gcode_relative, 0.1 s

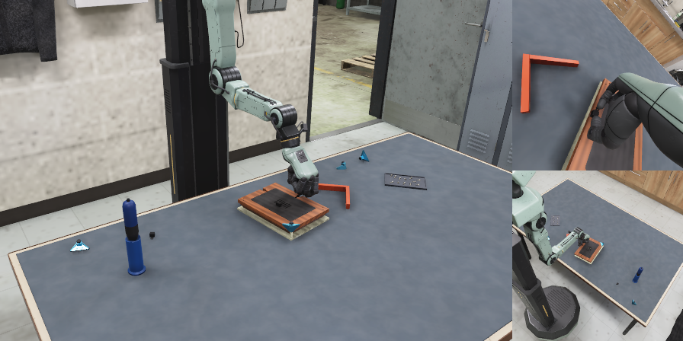R 523 33 51, -19 -4 -98, 98 8 -19, 9, tips 22 35 129, 24 75 130, 8 53 78, -13 50 69. Base. Camera 1615 -898 836, -74 51 -44, 56 83 1

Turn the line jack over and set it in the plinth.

G91 G1 X0.2 Y0.3 Z-2.0 A0.0 B0.0 C0.0 S6.2
